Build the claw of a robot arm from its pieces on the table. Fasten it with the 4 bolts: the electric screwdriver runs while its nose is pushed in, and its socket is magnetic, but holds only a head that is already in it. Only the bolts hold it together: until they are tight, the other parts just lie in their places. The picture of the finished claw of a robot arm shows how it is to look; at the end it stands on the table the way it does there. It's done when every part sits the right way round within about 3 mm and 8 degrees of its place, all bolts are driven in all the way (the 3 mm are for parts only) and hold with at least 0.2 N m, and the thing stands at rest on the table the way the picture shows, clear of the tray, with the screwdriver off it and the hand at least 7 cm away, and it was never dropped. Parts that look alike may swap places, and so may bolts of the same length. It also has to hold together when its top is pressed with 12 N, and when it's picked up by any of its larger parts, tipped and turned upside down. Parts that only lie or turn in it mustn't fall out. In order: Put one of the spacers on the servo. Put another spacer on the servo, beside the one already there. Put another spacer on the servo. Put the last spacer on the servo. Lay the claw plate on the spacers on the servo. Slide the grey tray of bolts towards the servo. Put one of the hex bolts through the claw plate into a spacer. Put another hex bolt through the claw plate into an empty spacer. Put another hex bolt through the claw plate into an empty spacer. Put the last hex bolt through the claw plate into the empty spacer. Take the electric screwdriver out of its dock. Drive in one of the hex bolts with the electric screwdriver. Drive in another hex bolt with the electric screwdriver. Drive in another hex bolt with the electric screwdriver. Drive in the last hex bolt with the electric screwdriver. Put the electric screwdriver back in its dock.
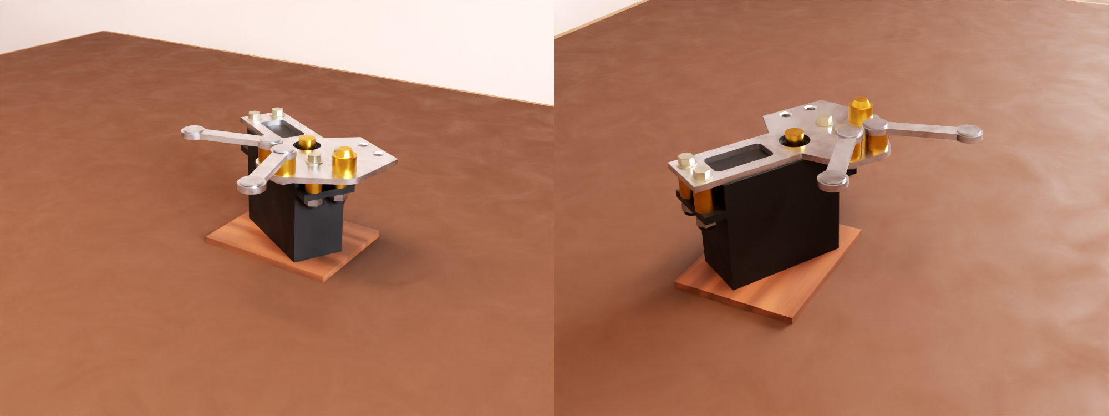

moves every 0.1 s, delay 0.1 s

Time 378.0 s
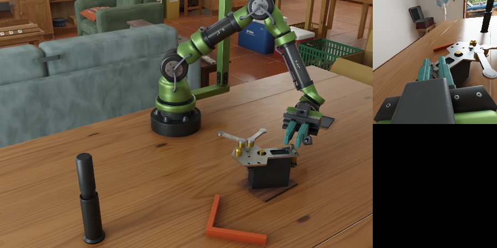C527 R566632481456511411411500545018e553563557

hold
hold
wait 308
R500497500
R500492500
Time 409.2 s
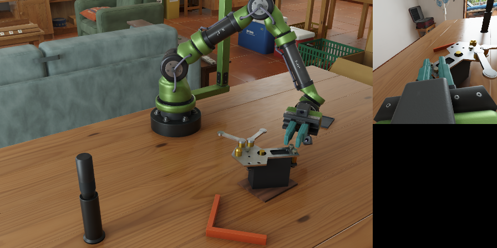C527 R566632481456511411411500545018e552563557

R501486502500501499500e493491499
R502479505501503498500e488486496
R506483515502506495503
R513495530504510492500
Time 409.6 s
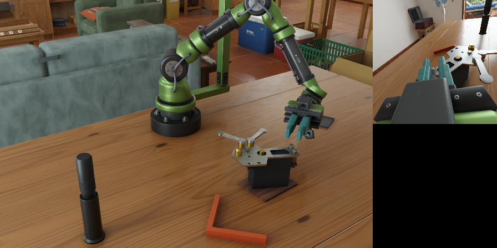C527 R566625483453513413412501547018e549558557

R517504540505512490500e503504501
R517509542506513490500
R516511539506514489496
R517512538506514489500
